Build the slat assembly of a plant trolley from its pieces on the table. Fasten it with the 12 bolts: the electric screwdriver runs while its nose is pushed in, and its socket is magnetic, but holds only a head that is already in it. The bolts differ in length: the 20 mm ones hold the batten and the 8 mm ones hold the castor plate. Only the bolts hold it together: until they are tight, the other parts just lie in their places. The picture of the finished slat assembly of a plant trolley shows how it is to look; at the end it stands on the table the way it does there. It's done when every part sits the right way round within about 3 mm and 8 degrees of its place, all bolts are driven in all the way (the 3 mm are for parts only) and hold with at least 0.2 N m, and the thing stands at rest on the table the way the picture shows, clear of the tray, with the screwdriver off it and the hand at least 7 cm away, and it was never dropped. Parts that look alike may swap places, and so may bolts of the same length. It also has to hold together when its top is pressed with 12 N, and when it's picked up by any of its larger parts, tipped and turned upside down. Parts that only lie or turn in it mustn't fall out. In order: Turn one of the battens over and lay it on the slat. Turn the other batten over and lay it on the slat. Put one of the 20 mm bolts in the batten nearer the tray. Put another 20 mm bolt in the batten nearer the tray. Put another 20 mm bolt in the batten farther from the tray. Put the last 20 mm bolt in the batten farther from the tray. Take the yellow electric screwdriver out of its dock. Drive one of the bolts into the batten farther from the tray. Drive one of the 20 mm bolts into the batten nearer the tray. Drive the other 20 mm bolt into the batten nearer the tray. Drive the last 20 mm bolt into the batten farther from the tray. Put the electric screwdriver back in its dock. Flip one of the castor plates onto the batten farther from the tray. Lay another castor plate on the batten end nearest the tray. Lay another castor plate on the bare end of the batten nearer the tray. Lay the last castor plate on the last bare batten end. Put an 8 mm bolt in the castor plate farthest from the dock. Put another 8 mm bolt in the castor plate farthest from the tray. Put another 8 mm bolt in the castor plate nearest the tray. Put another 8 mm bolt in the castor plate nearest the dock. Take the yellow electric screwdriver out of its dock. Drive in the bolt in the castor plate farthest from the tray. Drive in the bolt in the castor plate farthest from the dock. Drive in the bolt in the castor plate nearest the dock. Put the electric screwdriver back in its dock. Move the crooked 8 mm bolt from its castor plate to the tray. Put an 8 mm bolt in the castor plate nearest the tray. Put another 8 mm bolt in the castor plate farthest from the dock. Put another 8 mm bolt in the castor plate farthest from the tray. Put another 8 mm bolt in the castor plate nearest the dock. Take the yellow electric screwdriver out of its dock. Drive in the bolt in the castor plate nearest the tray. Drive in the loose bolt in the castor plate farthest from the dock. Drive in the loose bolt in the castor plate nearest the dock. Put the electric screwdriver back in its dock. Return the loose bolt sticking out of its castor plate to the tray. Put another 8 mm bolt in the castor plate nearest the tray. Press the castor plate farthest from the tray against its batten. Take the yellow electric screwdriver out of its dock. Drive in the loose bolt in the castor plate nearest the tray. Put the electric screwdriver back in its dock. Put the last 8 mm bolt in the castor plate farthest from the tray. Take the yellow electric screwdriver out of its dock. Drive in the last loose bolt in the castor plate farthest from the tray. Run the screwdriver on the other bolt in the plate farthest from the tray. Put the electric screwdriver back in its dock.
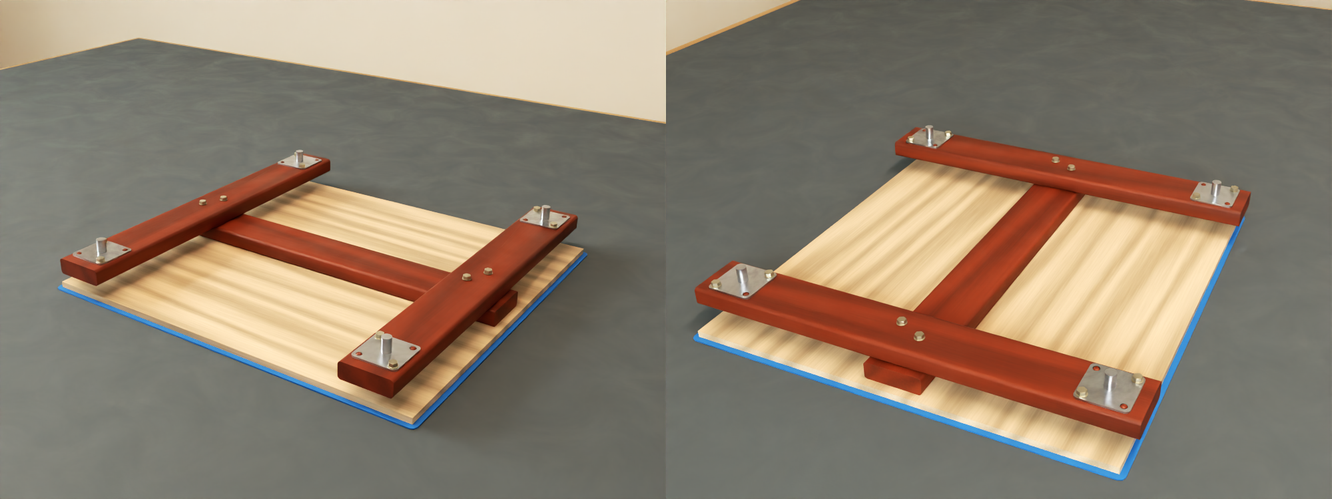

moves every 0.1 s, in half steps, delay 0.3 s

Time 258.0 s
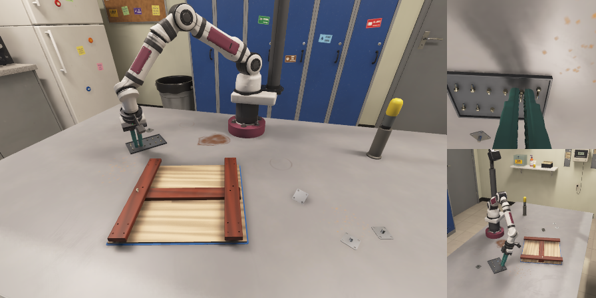C531 R413603429482594530414500450006

R536480415452498467500
R538480407448498466500
R535482401443500464500
R535482401441500464500
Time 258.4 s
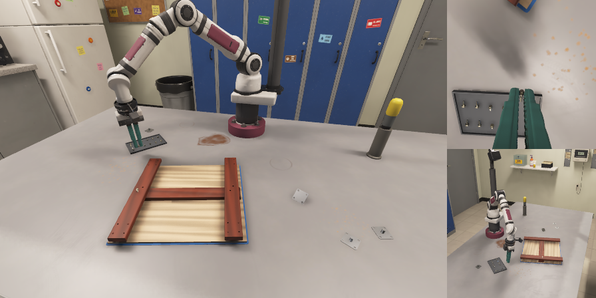C531 R419598416501600504414503450006

R537480403442498466500
R536478405442500466500
R532480408444500466500
R528486416448500468500
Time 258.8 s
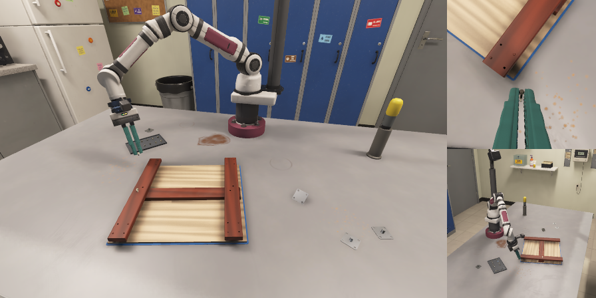C531 R427594396526591467415505447006

R521496432454500473500
R517506451463502481500
R512514465473502486500
R508518477483502491500
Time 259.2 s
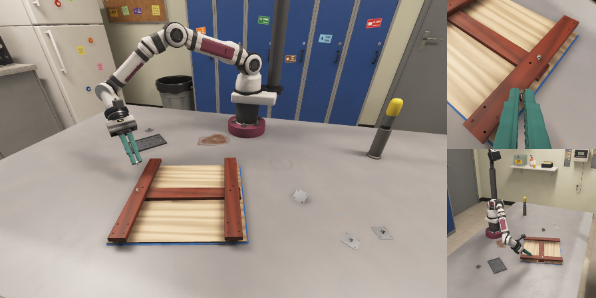C531 R433591379543568440416505445006

R503518490492502495500
R500514498
hold
hold
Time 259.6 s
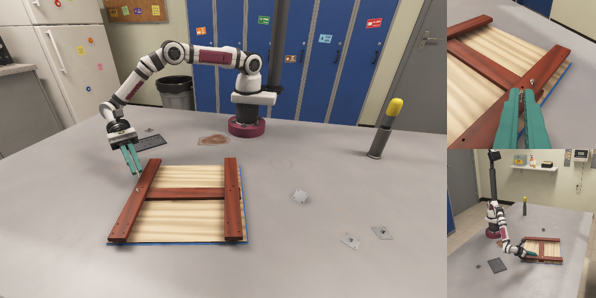C531 R435593371549549428417503445006

hold
hold
hold
hold
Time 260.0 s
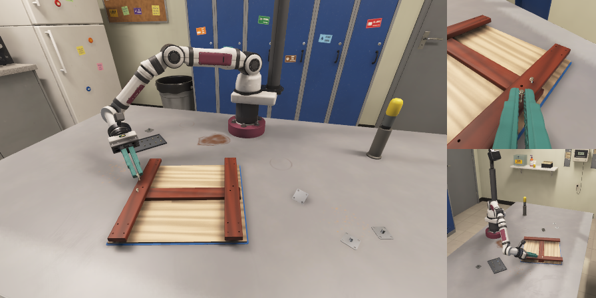C531 R435595370549548427416503445006

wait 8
R500502498
R502502496
R505500492
R509498485
R513498481
R517500479
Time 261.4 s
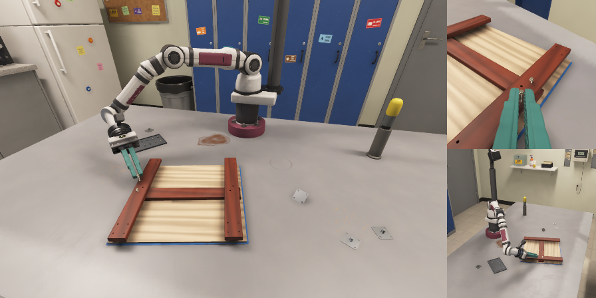C531 R436595369549548427416503445006

R517502481
R511502485
R505504490
R502506496
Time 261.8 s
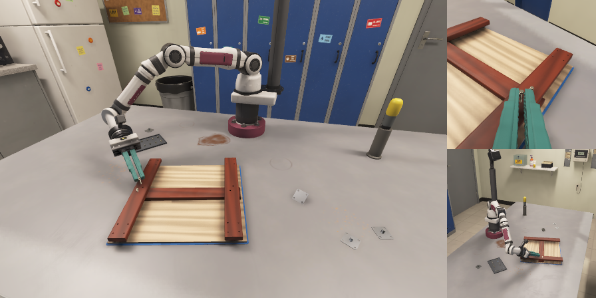C531 R439595365549548427416503445006

hold
R500504500
R500504500
R500504500
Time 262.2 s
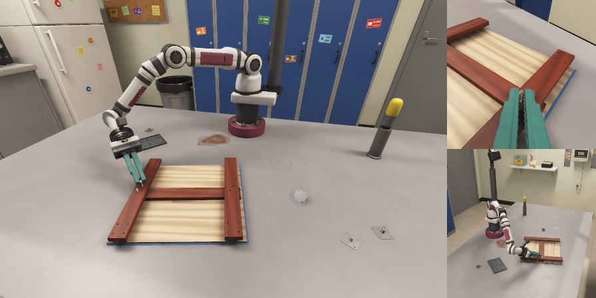C531 R440596364549548427416503445006

R500502498
R500502498
R500502500
R500502502
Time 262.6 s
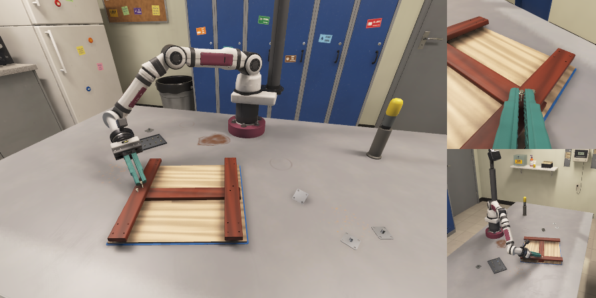C531 R440597364549548427416503445006

R500502500
R500502500
hold
hold
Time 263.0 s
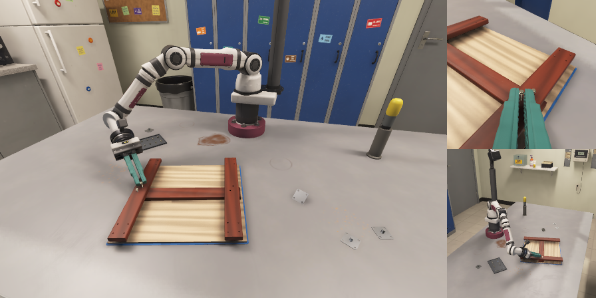C531 R440597364549548427416503445006

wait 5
R500502500
hold
R500504500
R498504500500500500514
R500502500500500500506
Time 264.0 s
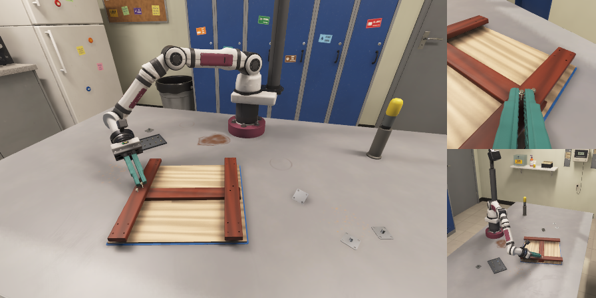C531 R440598364549548427416503445006

hold
R500500500
hold
hold
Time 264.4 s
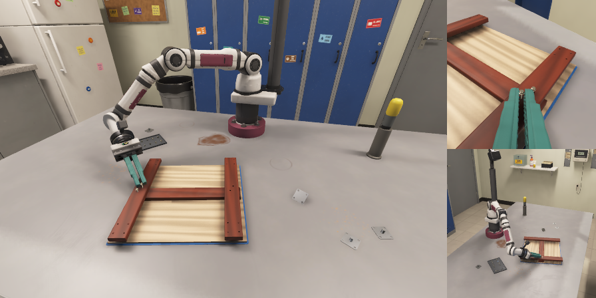C531 R440598364549548427416503445010

hold
R500496500
R500492500
R498488502500500500504
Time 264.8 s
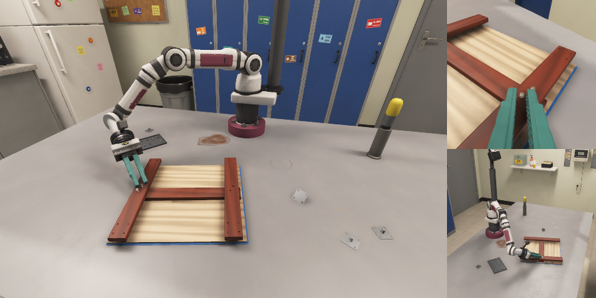C531 R440598364549548427416503445012

R495486508
R489488517
R487490521
R489492517
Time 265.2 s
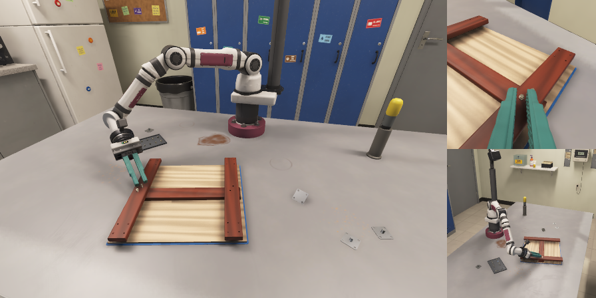C531 R439596364549548427416503445015

R491496513
R494498506
R498500502500500500503
hold
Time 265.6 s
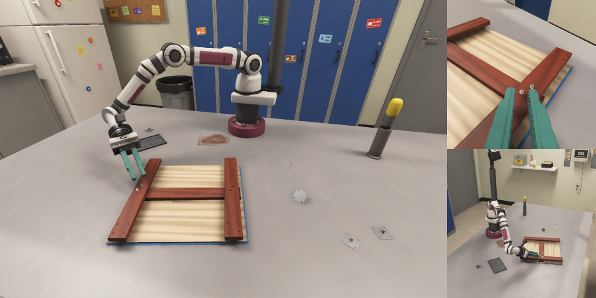C531 R437594368549548427416503446016

hold
R500500500500500500495
hold
hold
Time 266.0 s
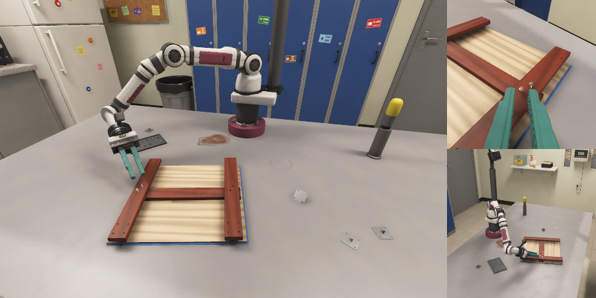C531 R436594369549548427416503446019

hold
hold
hold
hold
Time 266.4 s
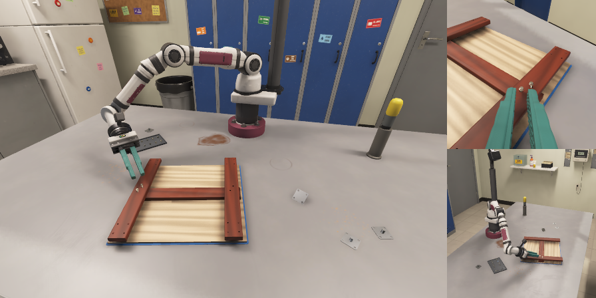C531 R436594369549548427416503446014

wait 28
R500496500
R500492500
R498486504498498504500
R497484510497494510500
R491482517493490519500
R486482525490486529500
R480486531487482537500
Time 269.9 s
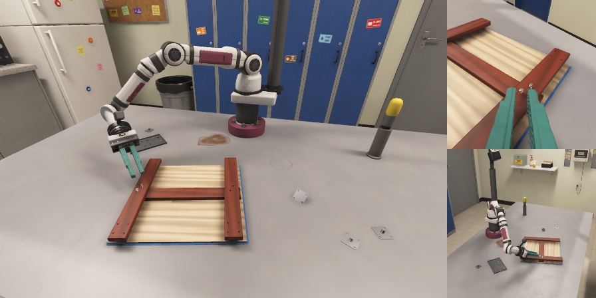C531 R436592369549548427417500445014

R477494540485476543500
R475500544483472549500
R475500546483470551500
R475500544485468551500
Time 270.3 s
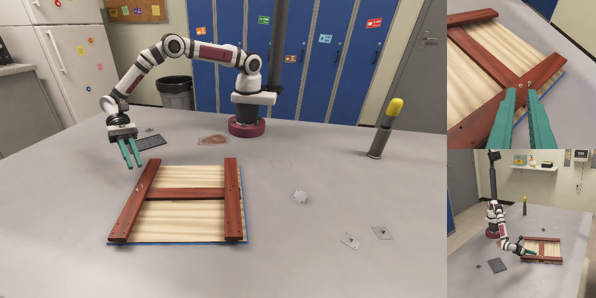C531 R433589374546552428424481438014

R477500544485466551500
R479502546487464551500
R477504548487464551500
R475504546489464551500
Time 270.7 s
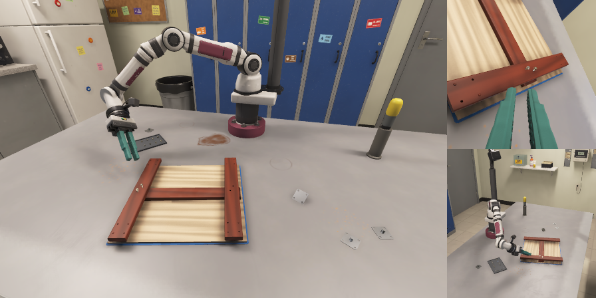C531 R427589385539561431457446428014

R475504546489462549500
R479506546491460547500
R477506546493460547500
R475506548493458549500
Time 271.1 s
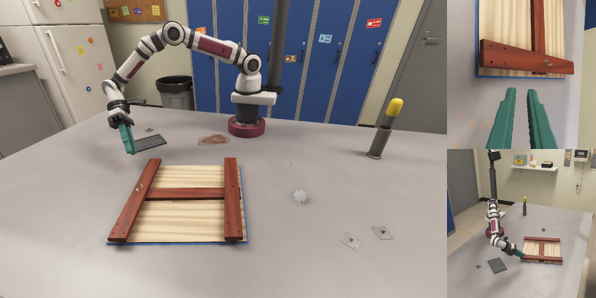C531 R423589393534567434495432427014

R475506550493458547500
R475506552495458544500
R475506552497456544500
R475506552497454544500
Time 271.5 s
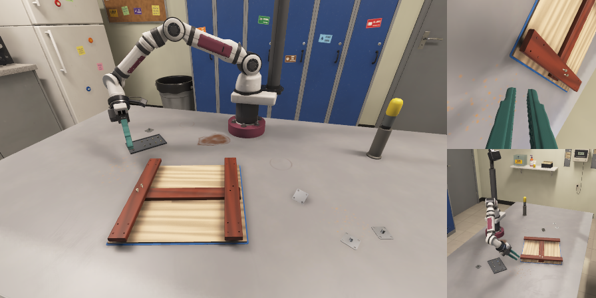C531 R417591405527575439545435439014

R473508550497452542500
R471510548499452542500
R473512548501452540500
R475510548501452540500
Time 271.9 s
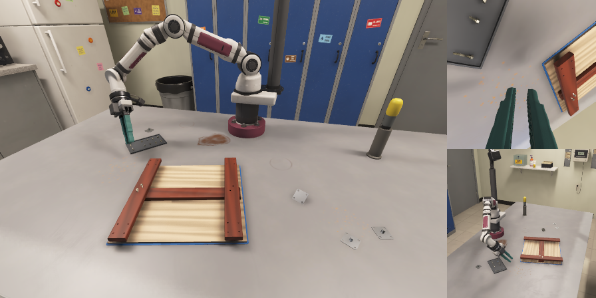C531 R413592415521580444577451459014

R475512548503452540500
R475512550503450538500
R477512548504450536500
R479514544504454532500
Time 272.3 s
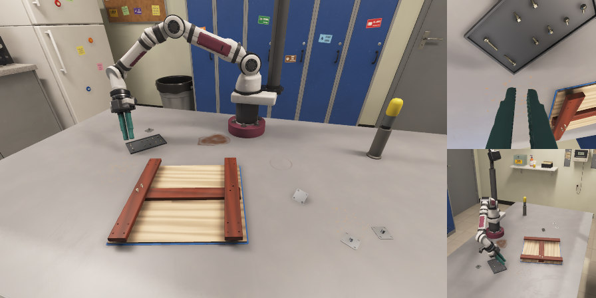C531 R407594426515586451598481496014

R480518535504460528500
R486520527505468522500
R491520521505476516500
R495518514503484510500
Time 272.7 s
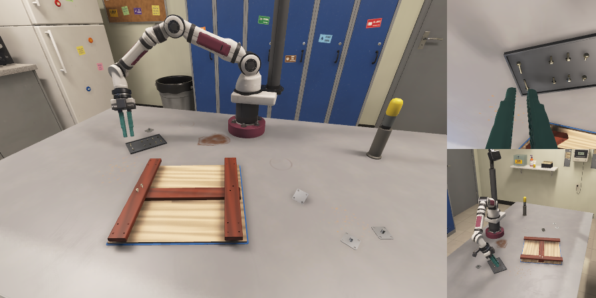C531 R403597435510589456596503527014

R496516506
R498512500
hold
hold
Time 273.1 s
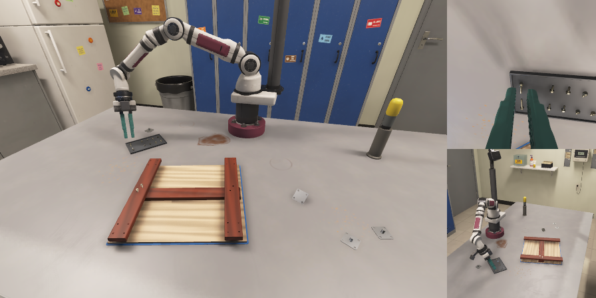C531 R400601440507592460588514546014

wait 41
R500500498500500500496
R500500496
R502502494500498500500
R501504490
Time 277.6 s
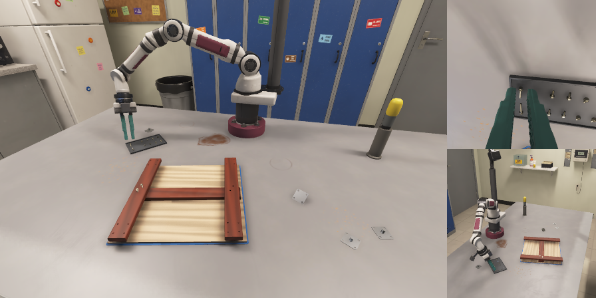C531 R400602440506592460588514546014

R503508488
R503510488500498500500
R503512492
R504512496
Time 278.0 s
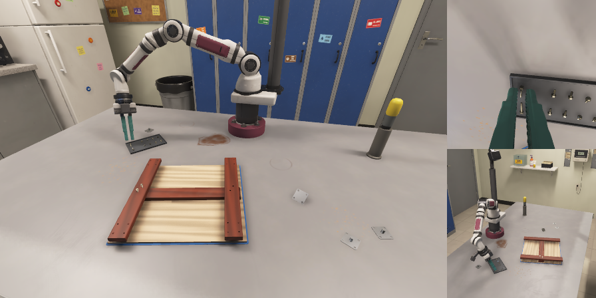C531 R400603438507592461588513546010

R502510498
R500508500
R500506500
hold
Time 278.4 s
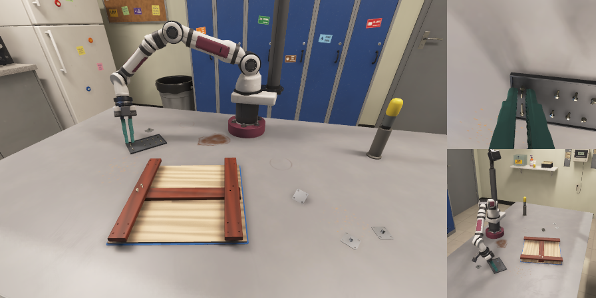C531 R401605437507592461587513547010

hold
R500502500500500500490
hold
hold
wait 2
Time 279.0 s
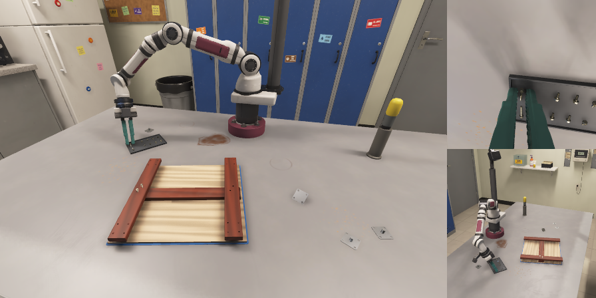C531 R401606437507592461587513547010

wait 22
R500500500
R500494500
R502486498500502500500
R508478493504506498500
R517474485507510491500
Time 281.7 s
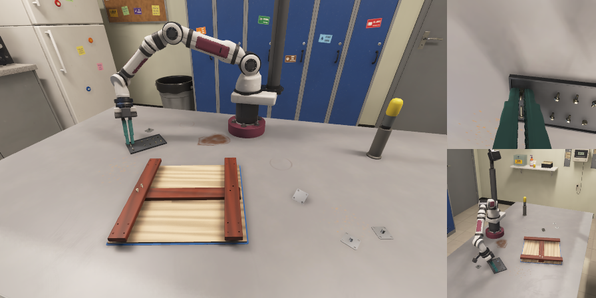C531 R401606437507592461587513547006

R528472474511516485500
R542472465517524481500
R555476456522532476500
R569482449526538472500
